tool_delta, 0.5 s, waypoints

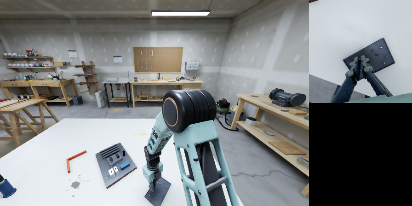R -8 681 376, 1 100 0, 76 -1 65, 5. Base. Camera 719, 0 37 93, 100 0 0

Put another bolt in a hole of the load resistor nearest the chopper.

R496505500500500542495
